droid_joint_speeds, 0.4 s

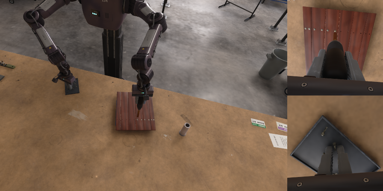R joints 67 30 -98 81 -67 -16 -28, 472 -135 15, 0 1 -100, -23 -97 -1, 8. L joints 103 37 -122 50 -78 24 119, 610 403 234, 0 0 -100, 27 -96 0, 33. Torso joints 773. Base. Camera 1228 452 1038, -64 -4 -77, -21 97 12

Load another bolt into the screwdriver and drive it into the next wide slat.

[0.00, 0.00, -0.01, 0.02, 0.00, -0.02, 0.01, 0.93, 0.00, 0.00, 0.00, 0.01, 0.00, 0.00, 0.00, 1.00, 0.000, 0.000, 0.000, 0.000]
